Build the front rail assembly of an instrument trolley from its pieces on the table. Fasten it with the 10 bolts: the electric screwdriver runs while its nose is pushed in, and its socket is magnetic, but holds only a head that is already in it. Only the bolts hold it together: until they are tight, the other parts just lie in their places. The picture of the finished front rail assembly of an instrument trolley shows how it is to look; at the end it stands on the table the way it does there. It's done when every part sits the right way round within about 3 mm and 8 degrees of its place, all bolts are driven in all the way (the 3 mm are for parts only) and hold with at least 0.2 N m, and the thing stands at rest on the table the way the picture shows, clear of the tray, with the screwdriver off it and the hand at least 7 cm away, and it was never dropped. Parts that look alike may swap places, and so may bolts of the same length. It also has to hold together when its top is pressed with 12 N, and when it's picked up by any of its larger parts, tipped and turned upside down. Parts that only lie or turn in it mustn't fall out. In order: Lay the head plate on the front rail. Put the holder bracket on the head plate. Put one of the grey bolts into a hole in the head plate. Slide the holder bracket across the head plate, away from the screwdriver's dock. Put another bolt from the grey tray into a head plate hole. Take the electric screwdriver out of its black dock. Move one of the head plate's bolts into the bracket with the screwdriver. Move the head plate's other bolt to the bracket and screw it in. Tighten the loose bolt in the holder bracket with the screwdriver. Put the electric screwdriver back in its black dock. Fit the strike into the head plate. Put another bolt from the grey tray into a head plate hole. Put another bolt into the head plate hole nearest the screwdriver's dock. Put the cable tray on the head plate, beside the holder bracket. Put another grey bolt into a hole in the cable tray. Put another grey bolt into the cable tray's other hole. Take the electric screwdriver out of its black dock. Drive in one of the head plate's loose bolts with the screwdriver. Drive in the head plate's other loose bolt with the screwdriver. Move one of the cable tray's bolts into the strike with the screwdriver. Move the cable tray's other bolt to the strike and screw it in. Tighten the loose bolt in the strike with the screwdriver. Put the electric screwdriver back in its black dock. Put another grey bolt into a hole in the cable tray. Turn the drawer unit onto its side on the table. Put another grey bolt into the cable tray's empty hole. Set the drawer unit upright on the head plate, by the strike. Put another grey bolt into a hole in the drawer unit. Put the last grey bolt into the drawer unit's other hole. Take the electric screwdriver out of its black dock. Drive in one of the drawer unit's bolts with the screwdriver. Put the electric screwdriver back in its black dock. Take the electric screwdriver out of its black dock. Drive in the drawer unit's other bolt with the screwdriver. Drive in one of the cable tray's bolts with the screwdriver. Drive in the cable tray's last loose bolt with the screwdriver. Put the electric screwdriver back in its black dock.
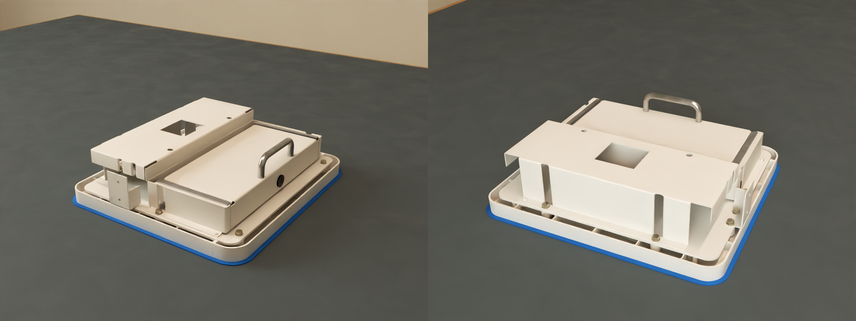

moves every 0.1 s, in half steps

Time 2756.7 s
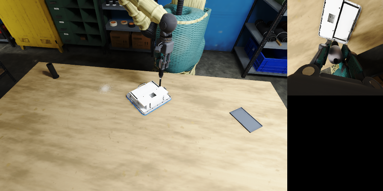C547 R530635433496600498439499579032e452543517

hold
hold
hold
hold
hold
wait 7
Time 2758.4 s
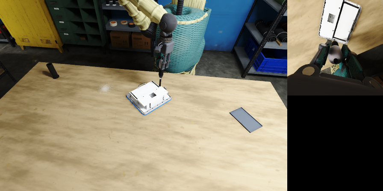C547 R530635433496600498439499579032e452543517

hold
hold
hold
hold
hold
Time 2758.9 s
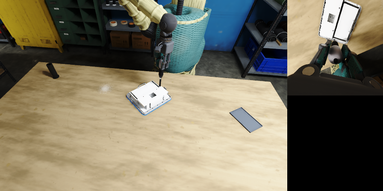C547 R530635433496600498439499579032e452543517

hold
hold
hold
hold
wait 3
R500500500
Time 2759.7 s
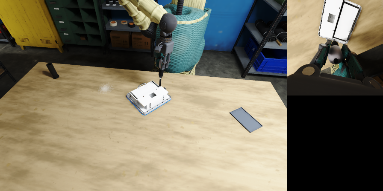C547 R530635433496600498439499579032e452543517

hold
hold
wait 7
R502502500
R502506500
R500508500
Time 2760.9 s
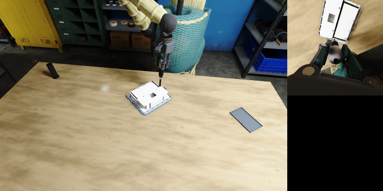C547 R530635433495600498439499579032e453543517

R500510500
hold
hold
R500506500
hold
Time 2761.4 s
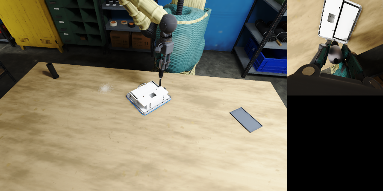C547 R530636433495600497439499579032e453543517

hold
R500508500
R500508500500498500500
hold
hold
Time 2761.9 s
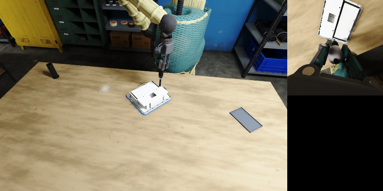C547 R530636433496600497438499578032e452543517

hold
hold
hold
R502508498
hold
